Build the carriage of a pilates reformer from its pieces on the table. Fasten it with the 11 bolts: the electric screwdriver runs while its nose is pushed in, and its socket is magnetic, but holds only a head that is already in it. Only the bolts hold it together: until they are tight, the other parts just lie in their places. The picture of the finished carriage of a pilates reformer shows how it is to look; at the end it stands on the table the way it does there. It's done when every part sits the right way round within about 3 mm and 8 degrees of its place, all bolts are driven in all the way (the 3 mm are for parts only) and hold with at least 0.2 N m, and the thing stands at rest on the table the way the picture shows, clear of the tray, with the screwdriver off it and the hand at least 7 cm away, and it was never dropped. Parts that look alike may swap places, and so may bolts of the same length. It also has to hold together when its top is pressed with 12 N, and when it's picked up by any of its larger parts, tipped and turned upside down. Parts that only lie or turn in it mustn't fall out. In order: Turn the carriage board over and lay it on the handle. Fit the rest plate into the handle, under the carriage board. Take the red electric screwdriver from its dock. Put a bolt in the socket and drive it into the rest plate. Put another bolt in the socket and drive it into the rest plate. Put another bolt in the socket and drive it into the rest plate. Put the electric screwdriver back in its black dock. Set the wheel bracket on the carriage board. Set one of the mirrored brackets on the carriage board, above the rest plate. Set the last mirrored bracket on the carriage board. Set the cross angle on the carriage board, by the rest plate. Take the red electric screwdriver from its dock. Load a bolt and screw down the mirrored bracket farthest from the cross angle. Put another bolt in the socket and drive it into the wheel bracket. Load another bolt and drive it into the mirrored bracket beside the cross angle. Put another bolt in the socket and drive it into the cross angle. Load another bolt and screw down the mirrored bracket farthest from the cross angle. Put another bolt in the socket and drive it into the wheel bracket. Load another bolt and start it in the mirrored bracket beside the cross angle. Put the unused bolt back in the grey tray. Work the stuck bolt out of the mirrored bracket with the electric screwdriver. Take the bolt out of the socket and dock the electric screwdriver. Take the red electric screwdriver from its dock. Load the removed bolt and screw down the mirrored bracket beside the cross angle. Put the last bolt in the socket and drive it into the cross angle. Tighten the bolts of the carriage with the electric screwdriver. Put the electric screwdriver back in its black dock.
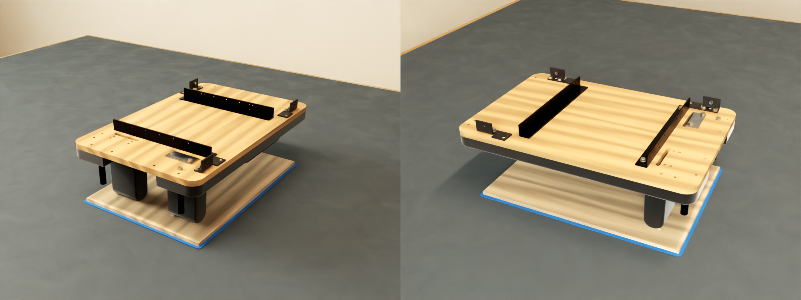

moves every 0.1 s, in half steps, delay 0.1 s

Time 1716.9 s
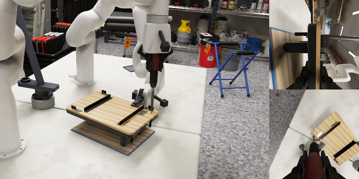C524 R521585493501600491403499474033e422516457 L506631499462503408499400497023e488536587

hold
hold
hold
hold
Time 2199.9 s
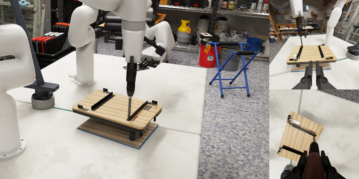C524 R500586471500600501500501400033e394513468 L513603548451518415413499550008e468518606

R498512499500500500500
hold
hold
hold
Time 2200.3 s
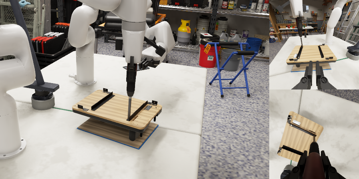C524 R500586471500600501500501400033e394513468 L513603548451518415413499550008e468518606

hold
hold
hold
R497512501
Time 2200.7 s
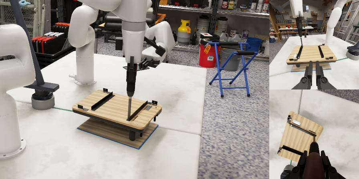C524 R500586471500600501500501400033e394513468 L513603548451518415413499550008e468518606

hold
hold
hold
R497512498500500500500
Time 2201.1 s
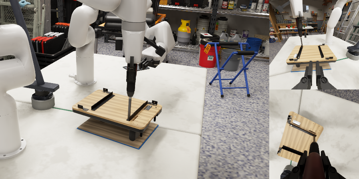C524 R500586471500600501501501400033e394513468 L513603548451518415413499550008e468518606

hold
hold
R497512501
hold
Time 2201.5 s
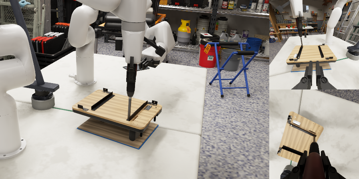C524 R500586471500600501500501400033e394513468 L513603548451518415413499550008e468518606

hold
hold
hold
hold
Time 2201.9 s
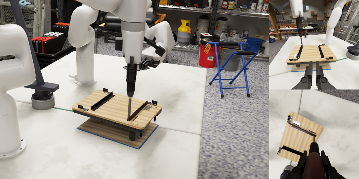C524 R500586471500600501500501400033e393513468 L513603548451518415413499550008e468518606

hold
hold
hold
hold
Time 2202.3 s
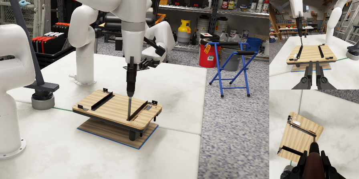C524 R500586471501600501500501400033e393513468 L513603548451518415413499550008e468518606

R496510500
R496504500
R496500500
R497500498
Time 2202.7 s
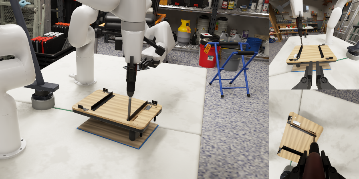C524 R500586471501600501500501400033e393513469 L513603548451518415413499550008e468518606

R497498501
R498498499499500502500
hold
R498498499
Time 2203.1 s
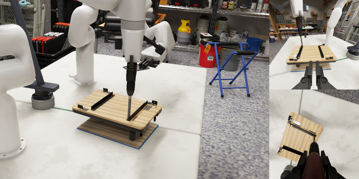C524 R499585471501600501500501400033e393513469 L513603548451518415413499550008e468518606

hold
hold
hold
hold
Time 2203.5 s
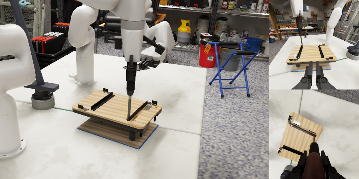C524 R499585471501600501500501400033e393513469 L513603548451518415413499550008e468518606

hold
hold
hold
hold
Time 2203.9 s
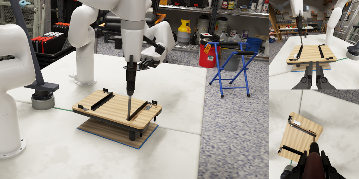C524 R499585471501600501500501400033e393513469 L513603548451518415413499550008e468518606

hold
hold
hold
hold
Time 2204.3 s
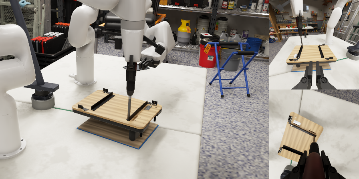C524 R499585471501600501500501400033e393513469 L513603548451518415413499550008e468518606

hold
hold
hold
hold
